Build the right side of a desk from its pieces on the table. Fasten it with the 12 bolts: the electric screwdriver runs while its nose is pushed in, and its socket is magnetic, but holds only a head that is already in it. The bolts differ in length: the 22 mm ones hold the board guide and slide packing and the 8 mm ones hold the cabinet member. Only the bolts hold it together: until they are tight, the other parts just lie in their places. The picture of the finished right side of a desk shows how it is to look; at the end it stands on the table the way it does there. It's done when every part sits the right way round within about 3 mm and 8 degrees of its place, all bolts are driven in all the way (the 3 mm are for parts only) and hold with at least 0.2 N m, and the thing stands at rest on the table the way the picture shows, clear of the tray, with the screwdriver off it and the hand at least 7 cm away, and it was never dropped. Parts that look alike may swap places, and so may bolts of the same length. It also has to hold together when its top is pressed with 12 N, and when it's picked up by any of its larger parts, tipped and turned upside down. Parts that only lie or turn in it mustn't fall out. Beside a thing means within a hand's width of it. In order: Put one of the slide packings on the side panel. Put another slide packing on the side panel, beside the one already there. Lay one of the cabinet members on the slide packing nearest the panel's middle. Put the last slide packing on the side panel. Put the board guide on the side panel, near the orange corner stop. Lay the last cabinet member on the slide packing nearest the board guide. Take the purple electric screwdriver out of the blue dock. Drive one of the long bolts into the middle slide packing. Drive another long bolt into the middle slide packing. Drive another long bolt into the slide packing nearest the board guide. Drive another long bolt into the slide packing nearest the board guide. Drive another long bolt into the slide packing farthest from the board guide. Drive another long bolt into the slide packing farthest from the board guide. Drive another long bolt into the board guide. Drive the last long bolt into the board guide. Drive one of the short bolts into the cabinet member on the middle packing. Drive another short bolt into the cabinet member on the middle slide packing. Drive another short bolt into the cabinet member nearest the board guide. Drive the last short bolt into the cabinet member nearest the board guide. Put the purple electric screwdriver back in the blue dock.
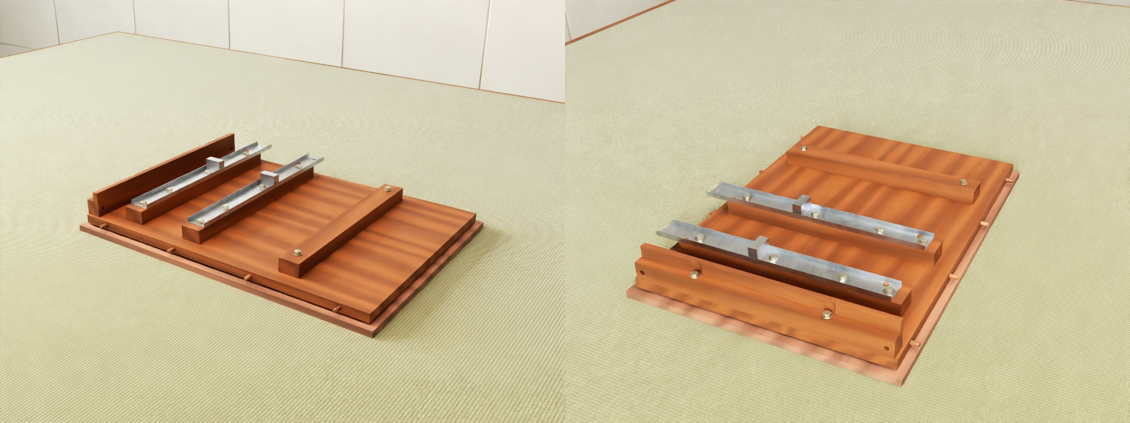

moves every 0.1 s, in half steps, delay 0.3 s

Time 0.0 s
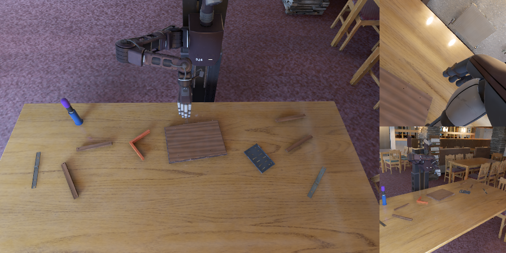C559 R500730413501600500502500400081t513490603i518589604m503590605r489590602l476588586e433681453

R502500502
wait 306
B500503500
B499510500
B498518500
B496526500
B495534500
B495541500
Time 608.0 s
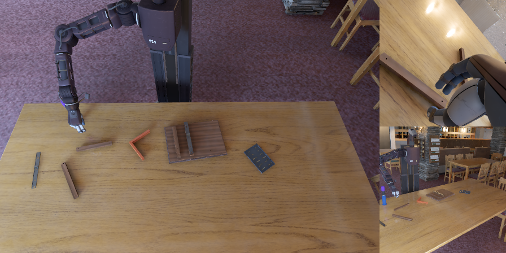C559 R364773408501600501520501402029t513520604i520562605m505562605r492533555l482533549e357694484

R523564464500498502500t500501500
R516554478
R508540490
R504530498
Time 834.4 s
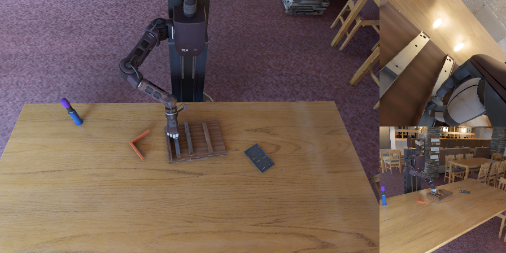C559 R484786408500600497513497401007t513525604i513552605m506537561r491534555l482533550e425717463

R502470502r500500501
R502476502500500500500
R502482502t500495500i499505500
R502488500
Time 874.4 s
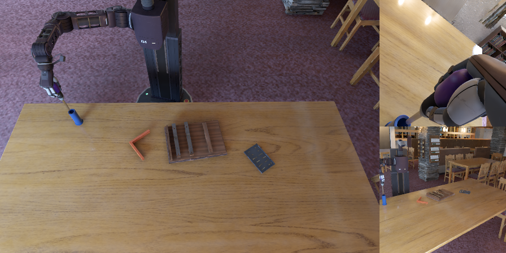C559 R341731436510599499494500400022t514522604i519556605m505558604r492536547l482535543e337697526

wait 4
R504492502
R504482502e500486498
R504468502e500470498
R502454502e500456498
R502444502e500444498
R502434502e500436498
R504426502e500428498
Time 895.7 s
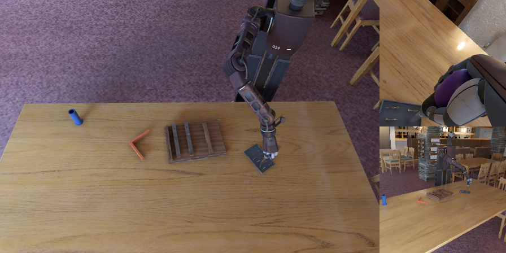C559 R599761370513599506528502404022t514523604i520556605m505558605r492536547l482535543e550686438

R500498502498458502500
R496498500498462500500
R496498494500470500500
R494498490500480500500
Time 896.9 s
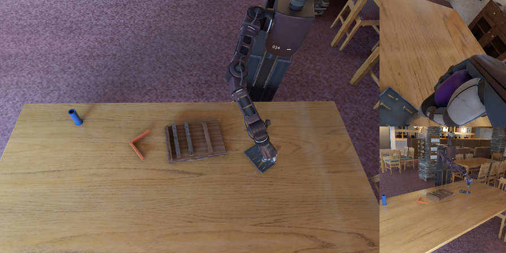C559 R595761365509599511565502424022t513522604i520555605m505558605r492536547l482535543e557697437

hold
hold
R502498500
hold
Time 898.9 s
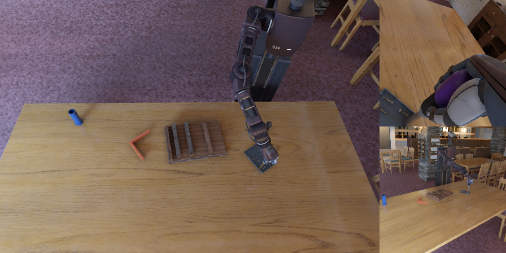C559 R596761363509599511565502424022t513522604i520555604m505558605r492536547l482535543e559698437

hold
hold
hold
hold
hold
Rt499515496
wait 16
R502496500
R502494500i500494499
R502490500
R502488500
R502488500498500500500
R504488498t501515496
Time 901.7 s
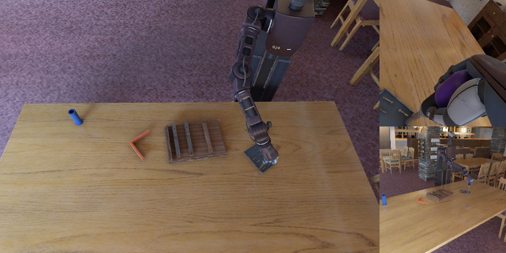C559 R596760363509599511565502424022t513522604i520555605m505558605r492536547l482535543e559697437

R504488496498500500500
R506490494498500500500
R504492494t502515495
R502494496498500500500
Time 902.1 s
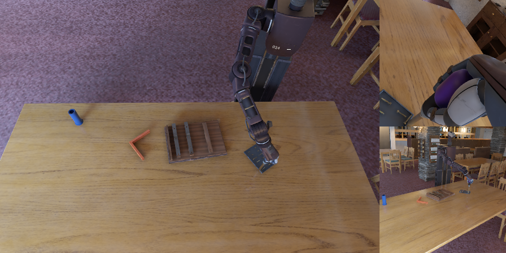C559 R596758362509599510565502424022t512522604i520555605m505558605r492536547l482535543e558696437

hold
R504496502498500502500
hold
Rt502515496
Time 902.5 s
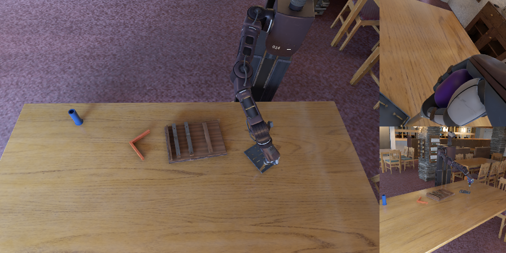C559 R597758361509599509565501424022t513522604i520555605m505558605r492536547l482535543e560696436

R502498502
hold
hold
Ri498494498
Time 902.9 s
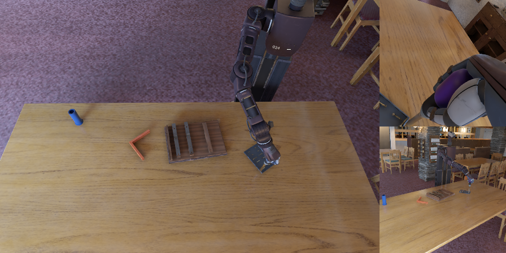C559 R597758361509599508565501424022t513522604i520555605m505558605r492536547l482535543e559696436

hold
hold
hold
hold
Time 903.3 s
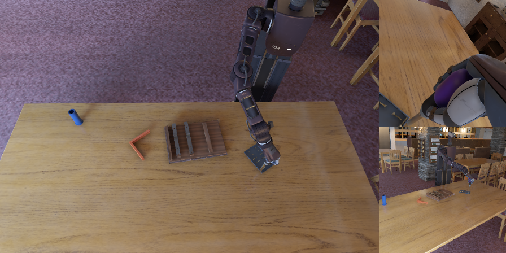C559 R597758361509599508565501424022t513522604i520555605m505558605r492536547l482535543e559696436

hold
hold
hold
hold
Rt501515496
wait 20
Rt500515496
hold
hold
hold
hold
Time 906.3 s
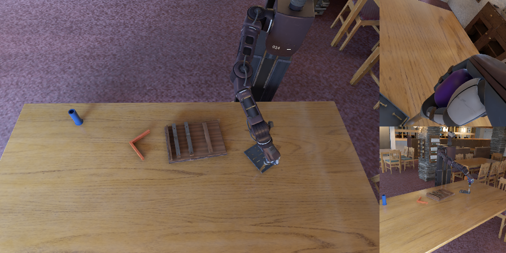C559 R597758361509599508565501424022t513522604i519555605m505558605r492536547l482535543e559696436

hold
Rt501515495
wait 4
Rt502515496
hold
hold
Rt501515496
hold
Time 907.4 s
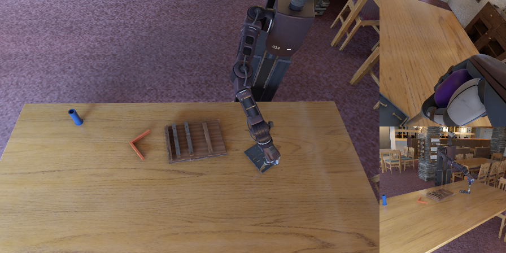C559 R597758361509599508565501424022t513522604i519555605m505558605r492536547l482535543e559696436

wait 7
Ri500494498
hold
hold
hold
hold
hold
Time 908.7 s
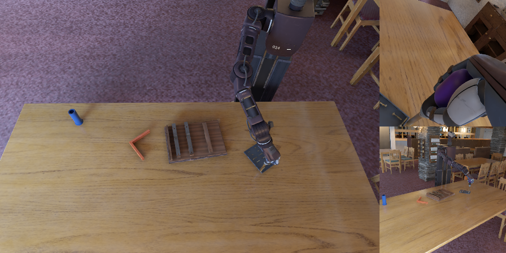C559 R597758361509599508565501424022t513522604i520555605m505558605r492536547l482535543e559696436

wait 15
R502496502500498500500
R498496506498494498500
R498496512494490498500
R494498516492484496500
R494498520488476496500
R492498524486470496500
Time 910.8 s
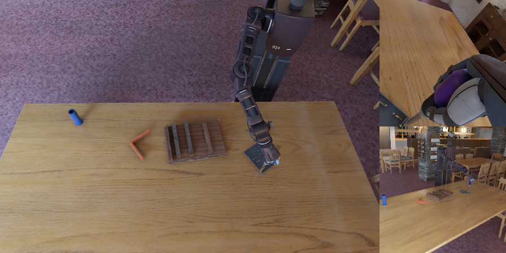C559 R597758362509599508567500425022t513522604i520555605m505558605r492536547l482535543e558697437

R490498528482468496500e462510519
R492500530482468498500
R492502532480468500500
R495502534478466502500
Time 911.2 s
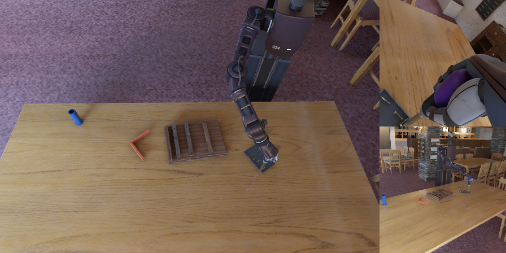C559 R595758365511599501578492438022t513522604i520555605m505558605r492536547l482535543e552699440

R493506534478466502500
R494506532478466504500
R494506532478468504500
R494506530478470506500
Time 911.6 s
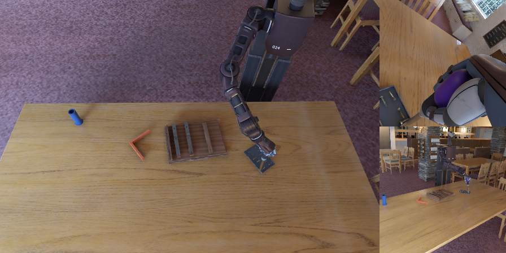C559 R593758371511599489590485458022t513522604i520555605m505558605r492536547l482535543e545702445

R496508530478472508500
R494508530478470508500
R496510532476470510500e476506518
R496510532476472510500
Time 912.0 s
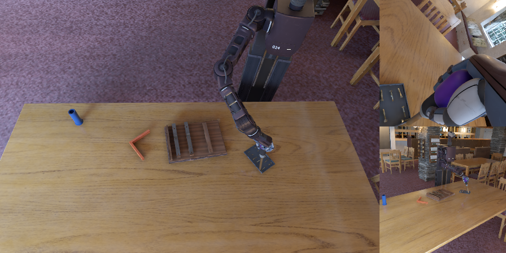C559 R591760376511597477597484480022t514522604i521555605m505558605r492536547l482535543e540705449

R494512530476472510500
R496512528478472512500
R496514528476472514500
R496514528474474514500
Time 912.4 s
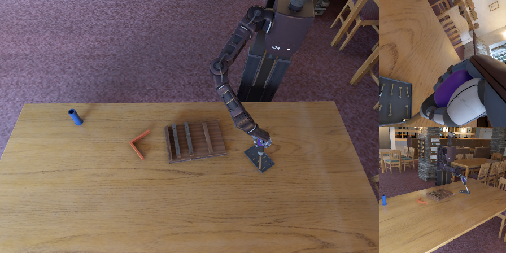C559 R590763382511593464599489502022t514522604i521555605m505558605r492536547l482535543e535706453

R494516528474474514500
R496516526476476516500
R496516524476476518500
R496516524476476518500e484496514
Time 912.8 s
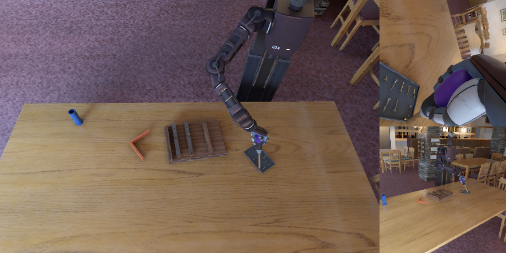C559 R589766387510585449597502523022t514522604i521555605m505558605r492536547l482535543e532708457

R498518526474478518500
R496520526474478518500
R496522528474480518500
R496524528474482516500
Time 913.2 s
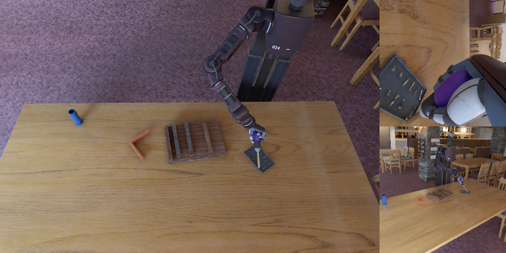C559 R588770391509577437591519537022t514523604i521555605m505558605r492536547l482535543e529708460

R498526530474484516500
R500526530474486518500
R500526528474486518500
R498522524478488514500
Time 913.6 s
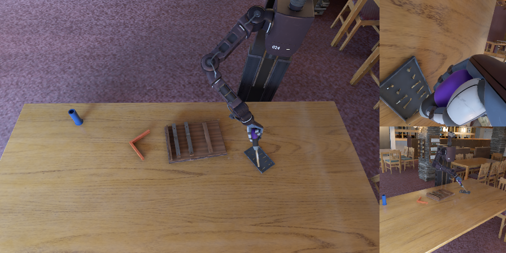C559 R587774395510568427584534542022t514523604i521555605m505558605r492536547l482535543e526709464

R500518520482492512500
R500510512488494508500i498493498
R500506508492496506500
hold
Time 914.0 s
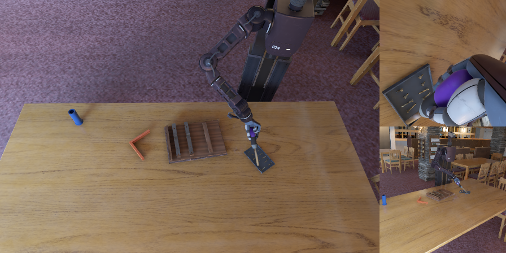C559 R586779400510556418576550543022t514523604i521555605m505558605r492536547l482535543e525712468

Rm500492497
hold
hold
hold
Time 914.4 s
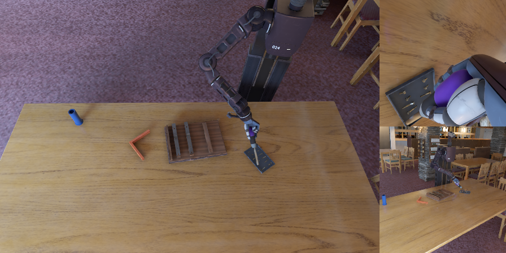C559 R586780401510553416573554542022t514523604i520556605m505558605r492536547l482535543e525713469

Rt499514496
hold
hold
hold
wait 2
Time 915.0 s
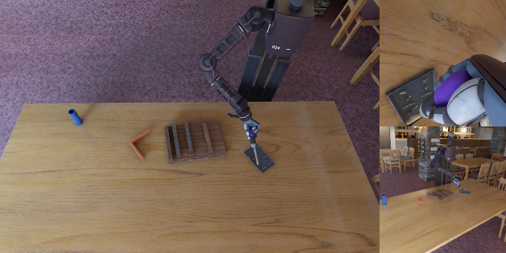C559 R586780401510553416573554542022t514523604i520556605m505558605r492536547l482535543e525713469

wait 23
Rt499514496
hold
hold
Ri499494499
hold
hold
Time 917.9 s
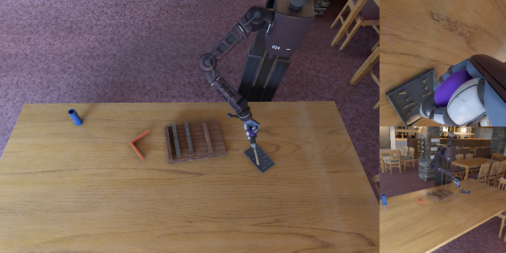C559 R586780401510553416573554542022t513523604i520556605m505559605r492536547l482535543e525713469

Ri499493498
hold
hold
hold
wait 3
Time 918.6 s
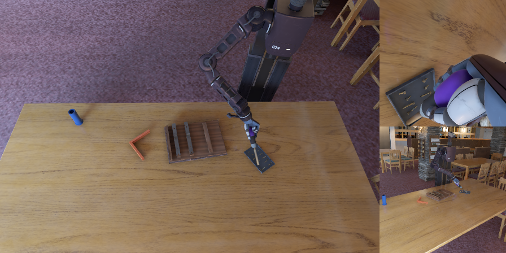C559 R586780401510553416573554542022t513523604i520555605m505559605r492536547l482535543e525713469

hold
hold
hold
hold
Rt500514496
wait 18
Rt501514496
hold
hold
Rt500514496
R502500500498500500500
R504502500
R506506500496500500500
R506506498
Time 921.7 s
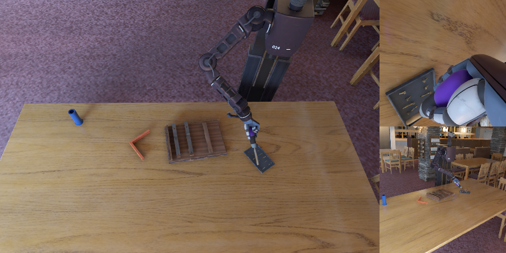C559 R586780401510553416573554542022t514523604i520555605m505559605r492536547l482535543e525713469

R504506496
R504508494498500500500
R504506494
R504504496
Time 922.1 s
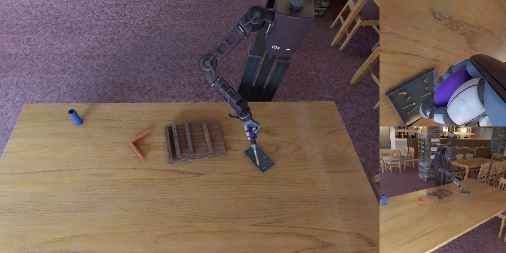C559 R586781400510551415573555541022t514523604i520555605m505559605r492536547l482535543e526714469

R502502496
R502500494
R504498494
R504498494
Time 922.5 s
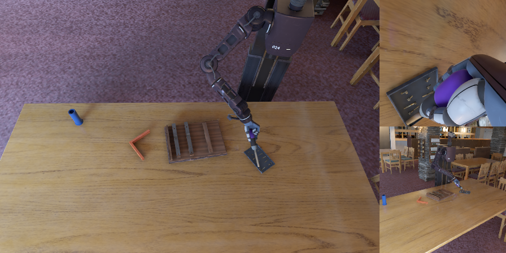C559 R587783399510551414573555541022t514523604i520555605m505559605r492536547l482535543e527715468

R504498496
R504498496
R506498498
R506500498
